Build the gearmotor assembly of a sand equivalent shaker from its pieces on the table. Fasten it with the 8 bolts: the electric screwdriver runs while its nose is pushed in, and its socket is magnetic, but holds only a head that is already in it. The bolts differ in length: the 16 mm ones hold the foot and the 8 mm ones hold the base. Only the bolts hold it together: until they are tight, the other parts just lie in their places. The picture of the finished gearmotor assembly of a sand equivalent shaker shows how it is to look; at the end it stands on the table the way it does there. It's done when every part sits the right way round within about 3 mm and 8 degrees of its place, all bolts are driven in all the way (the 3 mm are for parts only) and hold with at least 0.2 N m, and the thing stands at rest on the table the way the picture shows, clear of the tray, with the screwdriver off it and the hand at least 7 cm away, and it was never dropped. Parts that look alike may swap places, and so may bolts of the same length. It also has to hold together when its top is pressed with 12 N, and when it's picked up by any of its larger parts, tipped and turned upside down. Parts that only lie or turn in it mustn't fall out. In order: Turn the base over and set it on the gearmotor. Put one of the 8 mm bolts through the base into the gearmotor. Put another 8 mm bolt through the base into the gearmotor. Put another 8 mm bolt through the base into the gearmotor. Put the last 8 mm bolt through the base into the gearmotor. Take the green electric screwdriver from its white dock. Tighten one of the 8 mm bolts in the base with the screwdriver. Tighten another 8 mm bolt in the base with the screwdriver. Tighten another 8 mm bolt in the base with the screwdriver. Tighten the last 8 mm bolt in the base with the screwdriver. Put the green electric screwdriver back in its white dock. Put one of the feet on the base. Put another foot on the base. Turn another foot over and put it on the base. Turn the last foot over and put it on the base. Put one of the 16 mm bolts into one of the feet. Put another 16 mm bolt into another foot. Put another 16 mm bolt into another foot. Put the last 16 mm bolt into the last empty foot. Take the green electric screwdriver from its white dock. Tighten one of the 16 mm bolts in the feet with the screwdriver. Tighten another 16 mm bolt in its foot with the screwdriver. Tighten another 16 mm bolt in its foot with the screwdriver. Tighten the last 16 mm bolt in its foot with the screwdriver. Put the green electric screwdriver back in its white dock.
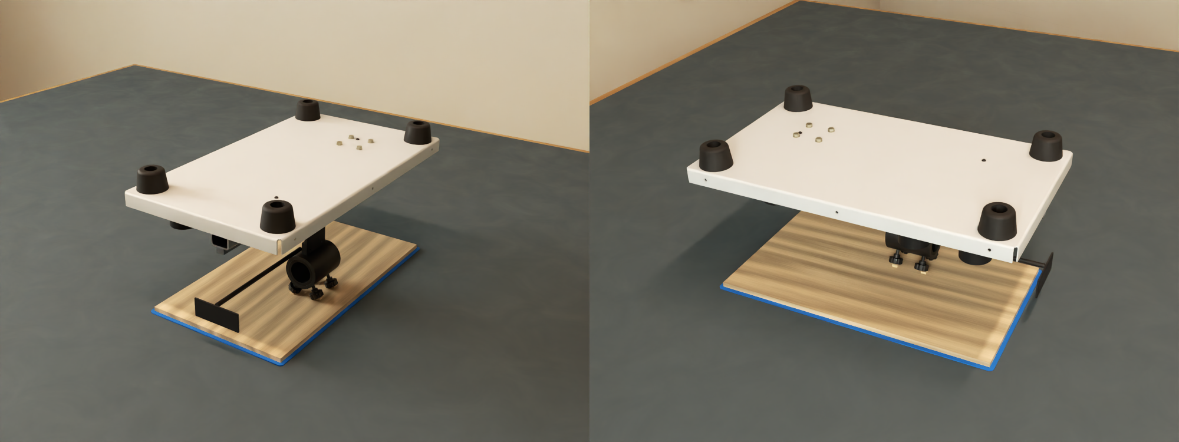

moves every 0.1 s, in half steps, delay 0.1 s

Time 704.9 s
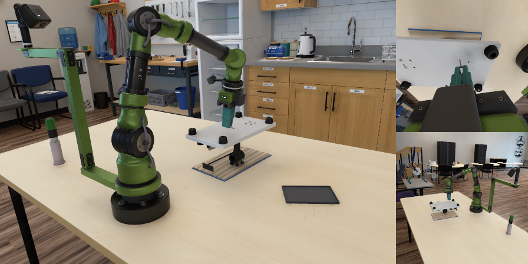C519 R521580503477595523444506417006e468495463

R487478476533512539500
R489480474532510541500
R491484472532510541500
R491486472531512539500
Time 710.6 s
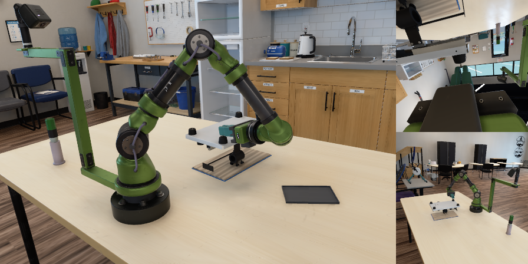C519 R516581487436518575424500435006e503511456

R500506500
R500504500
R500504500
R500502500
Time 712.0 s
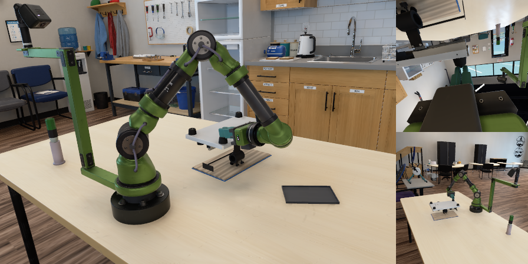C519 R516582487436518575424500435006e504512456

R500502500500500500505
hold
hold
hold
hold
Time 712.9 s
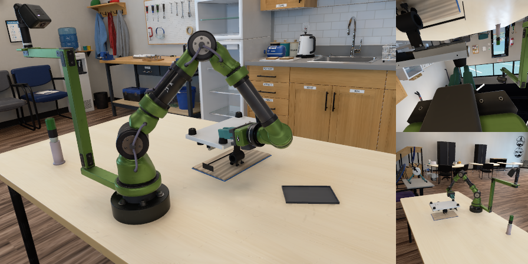C519 R516583487436518575424500435011e504512456

hold
hold
hold
hold
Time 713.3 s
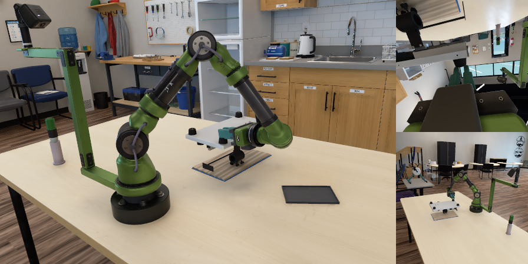C519 R516583487436518575424500435011e504512456

hold
hold
hold
hold
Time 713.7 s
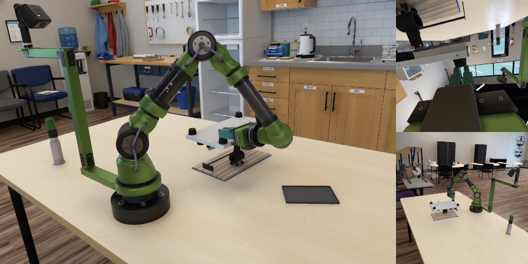C519 R516583487436518575424500435011e504512456

hold
hold
hold
hold
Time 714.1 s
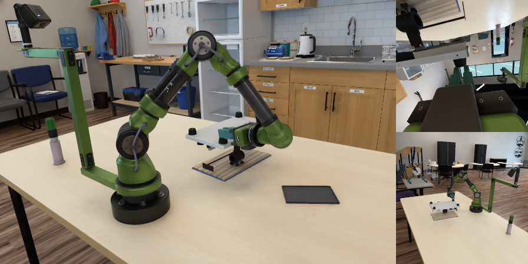C519 R516583487436518575424500435011e504512456

hold
hold
hold
hold
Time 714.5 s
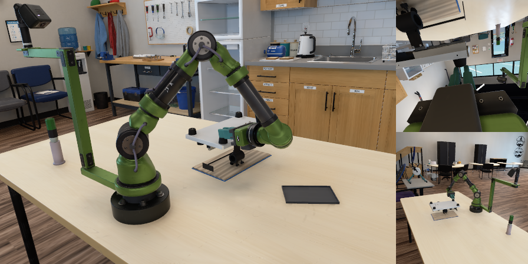C519 R516583487436518575424500435011e504512456

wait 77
R500498500
R500490500
R496478502502498498500
R480468513508492490500
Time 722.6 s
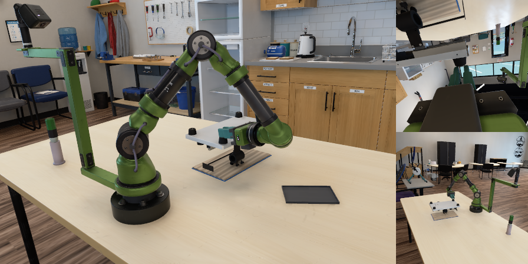C519 R516581487436518575424501435011e502511456

R463462523513486479500
R445464536519480471500
R432470543523474467500
R426476545527472465500
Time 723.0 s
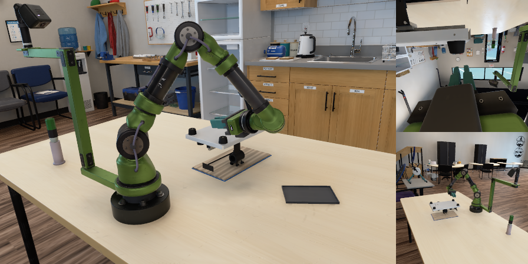C519 R507573494431521569434521428011e491503457

R426480543529472467505
R425482541529472469500
R425484541531470469506
R424486543533470471500
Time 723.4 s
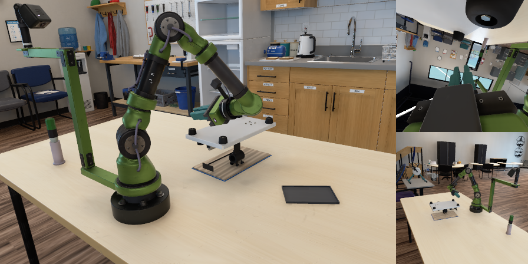C519 R490569503423526558460551424011e479498458

R422488543533470473505
R420486543533470475500
R419486541535470475504
R419488539535470477500
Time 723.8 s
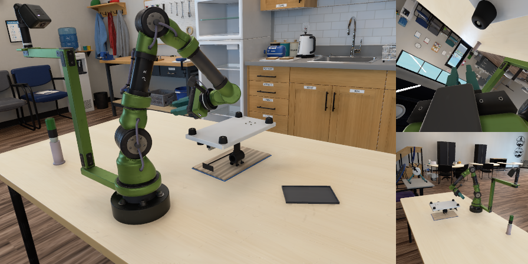C519 R472566513417530547490575435025e469495458

R419488537535470477504
R415490537535472479500
R413492537537472479505
R411490535537470479500
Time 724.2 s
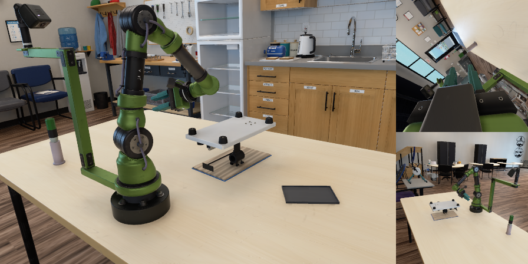C519 R454564522413534536517589458034e462494457

R411490533537470479504
R411492533537470481500
R411494533537470481504
R411494533537470481500
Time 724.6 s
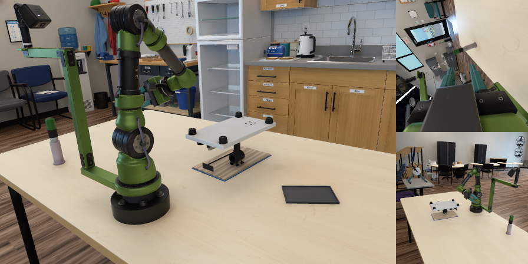C519 R434562530411539525538592491042e458493457

R411496531537468481504
R411498529537468483500
R411498527537468483504
R413500523535468483500
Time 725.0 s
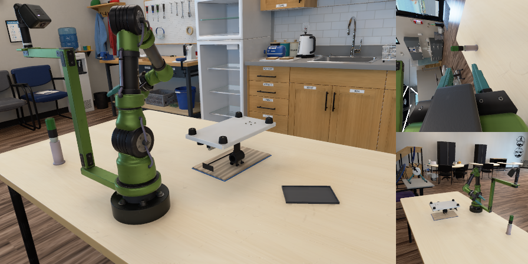C519 R413561536412546515548583528050e457494461

R415502521535468483504
R419504519537468483500
R421506517537466485500
R423506517535466485500
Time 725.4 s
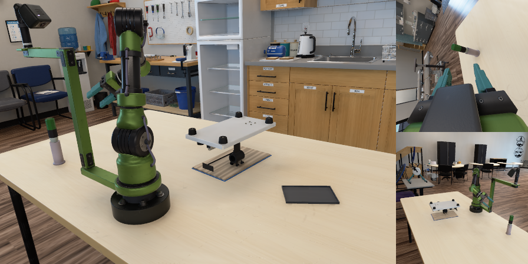C519 R394561540416554507547564561054e457495469

R424508515533466483500
R428510513533464483500
R430514511533464485505
R432516507533464485500
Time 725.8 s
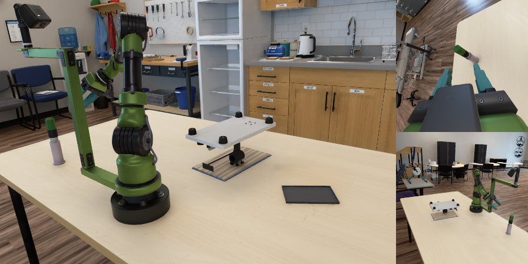C519 R377563543423563500533540586054e455499479

R434516504531462485500
R434518502531460485500
R434524502530460487497
R434534498528460487500
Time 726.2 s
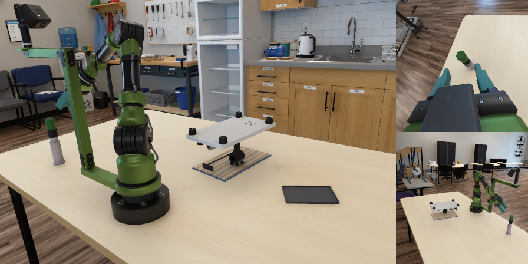C519 R362567543431573494507515599059e448504490

R438544496526462487500
R452552496516476491507
R470556497508490498500
R484544499
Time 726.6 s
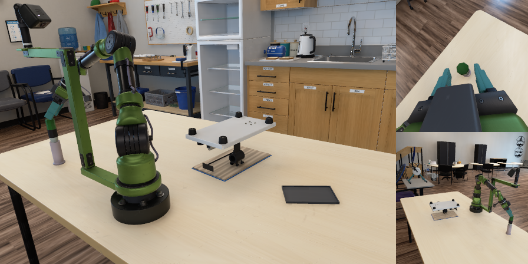C519 R349577542439579491485500599056e440511498

R490528498
hold
R500504500
hold
